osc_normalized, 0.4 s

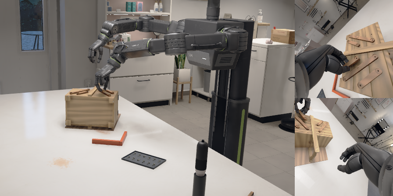R 521 -380 272, 0 0 -100, 98 17 0, 17, tips 12 25 105, 20 53 105, 5 54 105, -8 34 56, -18 33 50. L 602 -89 193, 0 0 -100, -100 -3 0, 8, tips 12 -27 105, 20 -47 105, 5 -48 105, -8 -36 47, -18 -35 43. Base. Camera 1257 1537 622, -47 -85 -26, -88 47 4

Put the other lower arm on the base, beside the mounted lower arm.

[0.000, 0.000, 0.000, 0.000, 0.000, 0.000, 0.59, 0.000, 0.000, 0.000, 0.000, 0.000, 0.000, 0.000, 0.000, 0.000, 0.000, 0.000, 0.000, 0.000, 0.000, 0.000, 0.033, 0.000, -0.050, 0.000, 0.000, 0.000, 1.00, 0.000, 0.000, 0.000, 0.000, 0.000, 0.000, 0.000, 0.000, 0.000, 0.000, 0.000, 0.000, 0.000, 0.000, 0.000, 0.000, 0.000, 0.000]
